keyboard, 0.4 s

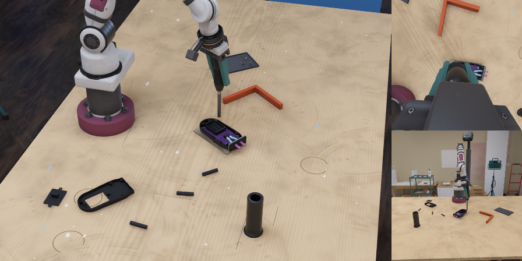R 62 994 1554, 19 97 18, 68 0 -73, 32. Camera 1160, -1 60 80, 100 1 0

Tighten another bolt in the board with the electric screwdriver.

> a6 s3 x32
